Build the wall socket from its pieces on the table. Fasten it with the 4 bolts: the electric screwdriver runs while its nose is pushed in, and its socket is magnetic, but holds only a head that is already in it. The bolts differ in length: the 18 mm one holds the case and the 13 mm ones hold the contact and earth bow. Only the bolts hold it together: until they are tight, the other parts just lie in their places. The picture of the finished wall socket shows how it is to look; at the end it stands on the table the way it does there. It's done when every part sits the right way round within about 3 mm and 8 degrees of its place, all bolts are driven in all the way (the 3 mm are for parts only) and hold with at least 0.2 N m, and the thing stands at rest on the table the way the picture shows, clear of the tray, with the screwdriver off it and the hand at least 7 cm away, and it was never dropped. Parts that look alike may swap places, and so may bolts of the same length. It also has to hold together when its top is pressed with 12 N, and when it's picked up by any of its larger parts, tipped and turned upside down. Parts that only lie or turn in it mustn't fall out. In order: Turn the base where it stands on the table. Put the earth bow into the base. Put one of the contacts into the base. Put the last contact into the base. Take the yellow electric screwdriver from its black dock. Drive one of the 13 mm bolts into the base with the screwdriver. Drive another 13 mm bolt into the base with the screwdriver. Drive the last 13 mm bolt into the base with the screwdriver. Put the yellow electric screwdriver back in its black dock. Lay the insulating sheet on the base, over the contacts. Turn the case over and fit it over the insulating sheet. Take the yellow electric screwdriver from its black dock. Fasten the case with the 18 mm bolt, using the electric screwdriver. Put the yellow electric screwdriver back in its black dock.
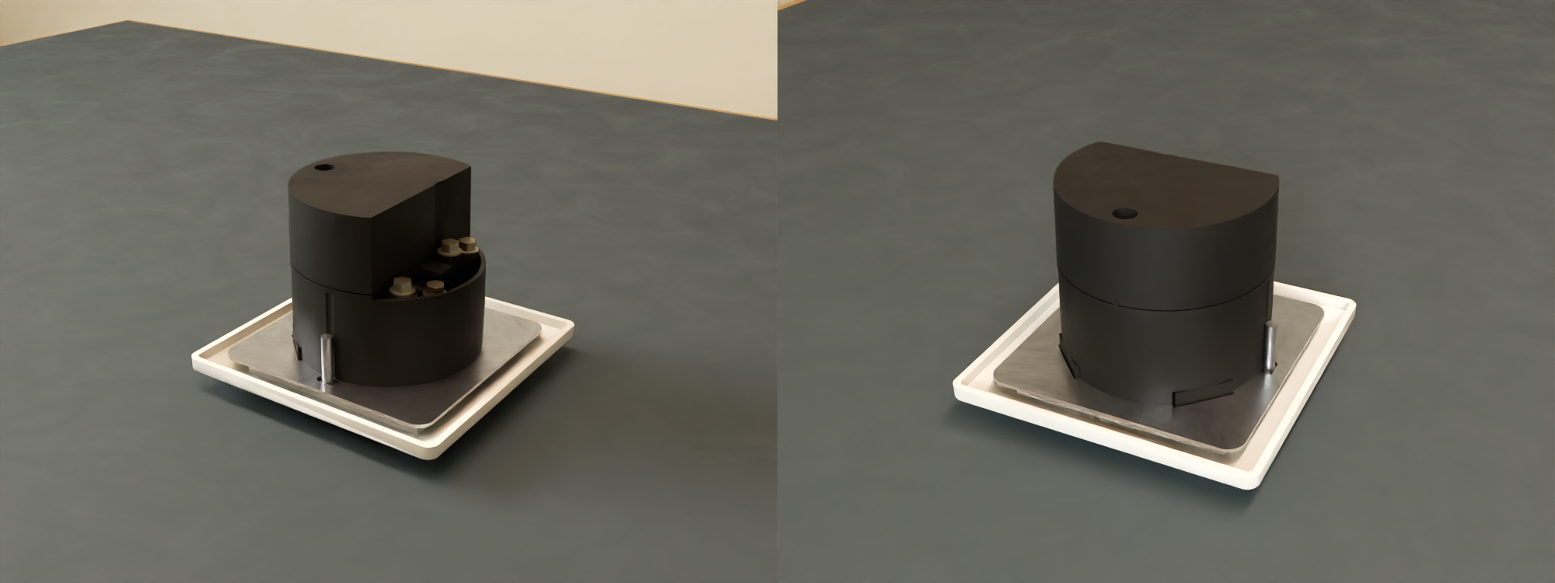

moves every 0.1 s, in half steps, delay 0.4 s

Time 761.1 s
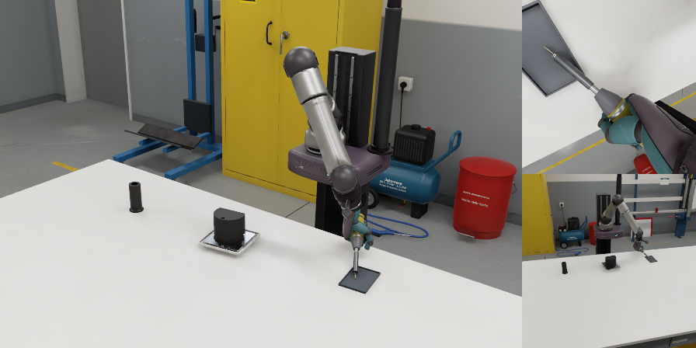C523 R586712632582557503444580524000t534561605i520535574m505536575r491529571l480528570e530589670

R500486514t499512493i501509477
hold
hold
hold
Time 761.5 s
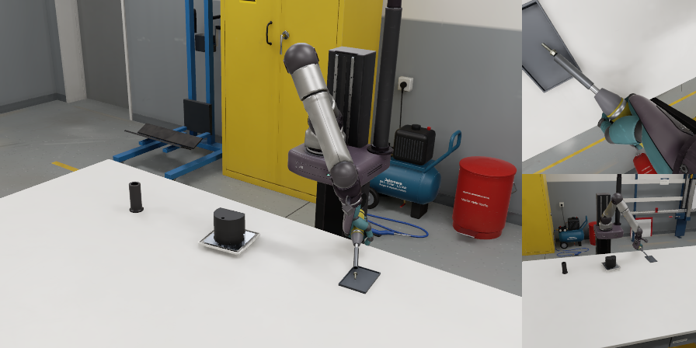C523 R587710634582557502444580524000t535561604i520535574m505536575r491529571l480528570e531586673

Rm501507476
hold
hold
hold
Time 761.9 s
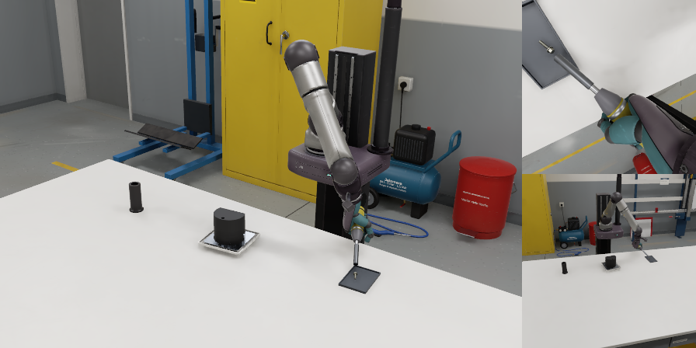C523 R587708636582557503444580524000t535561605i520535574m505536575r491529571l480528570e531585674

Rm500507476
hold
hold
hold
hold
hold
hold
hold
Rt498512492
hold
hold
hold
hold
Rt499512493l497512475
hold
hold
hold
hold
Ri502509477l498513475
hold
hold
Rt498512493
hold
hold
hold
hold
hold
Ri501509477
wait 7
Rt499512492m499507476
hold
hold
Rm500507476
hold
R500498500
R500504497
R500510494501502501500
R500516492
R498516490i502509477
R498512493
R498506496
Rl497512475
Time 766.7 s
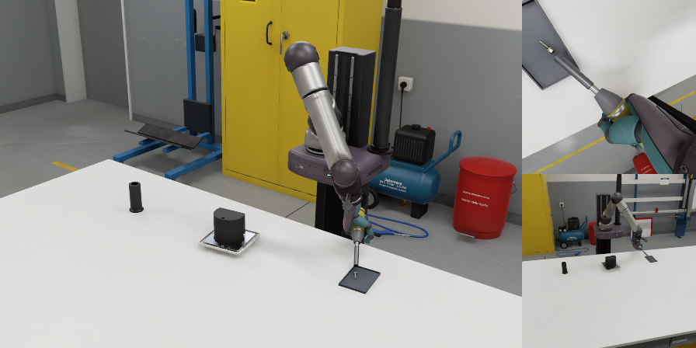C523 R587710635582557503445579525000t535561604i519535574m505536575r491529571l480528570e531586673

Rm501507476
hold
Rt499511493
Rm500507476
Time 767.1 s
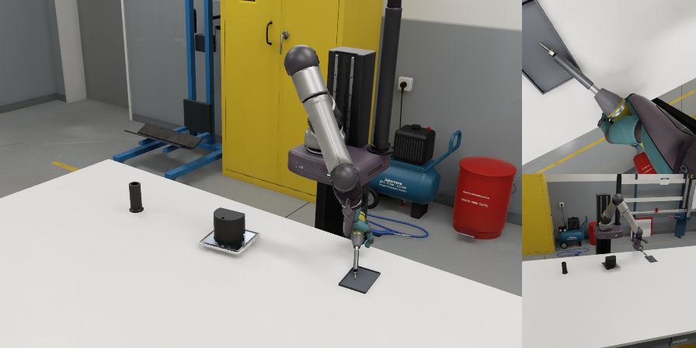C523 R587712633582557502445579525000t535561604i520535574m505536575r491529571l480528570e531588671

Rl498513475
hold
R499498501
Ri501509477
R499498499
R499498499
R497498497
R497498497
R498498496
R498498496
R498500496
